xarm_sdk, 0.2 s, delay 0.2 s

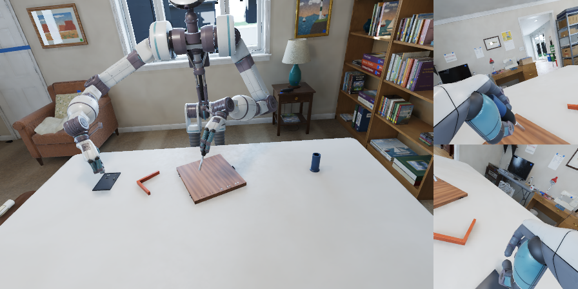R 594 -464 112, -6 12 -99, 89 46 0, 0, tips 24 43 134, 27 73 136, 8 54 93. L 544 60 180, 36 -34 -87, -92 3 -39, 21, tips 22 -36 153, 34 -79 154, 9 -76 154. Base. Camera 1546 199 760, -87 -7 -49, -4 100 -9
right.set_servo_cartesian([594.0, -463.9, 112.2, -180.0, -7.6, 117.2])
right.set_gripper_position(0)
right.move_thumb(23.8, 43.5, 133.5)
right.move_index(27.3, 73.3, 135.7)
right.move_middle(8.3, 54.1, 93.0)
left.set_servo_cartesian([544.1, 59.8, 179.7, -155.9, -17.5, -99.4])
left.set_gripper_position(149)
left.move_thumb(22.0, -36.3, 152.7)
left.move_index(34.1, -79.4, 154.3)
left.move_middle(9.1, -75.9, 153.9)
base.move(0.0, 0.0, 0.0)

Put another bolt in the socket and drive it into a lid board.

right.set_servo_cartesian([540.2, -520.3, 61.4, -179.8, -2.3, 112.5])
right.move_thumb(24.2, 43.3, 133.7)
right.move_index(27.2, 73.3, 135.7)
right.move_middle(8.3, 54.2, 93.1)
left.set_servo_cartesian([543.8, 59.7, 180.5, -155.9, -17.4, -99.4])
left.set_gripper_position(41)
left.move_thumb(27.3, -67.4, 140.8)
left.move_index(29.9, -56.7, 145.6)
left.move_middle(8.7, -67.5, 150.2)
base.move(-0.1, 0.0, 0.0)
